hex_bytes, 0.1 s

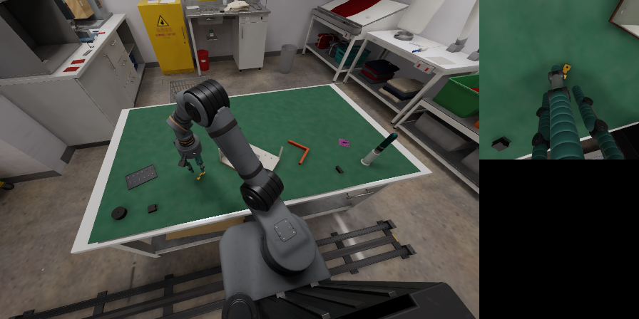R -216 682 455, 0 100 0, 82 0 57, 44. Base. Camera 747, 0 80 60, 100 0 0

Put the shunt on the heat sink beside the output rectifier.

7F580E80E7FC805623A7B800800800
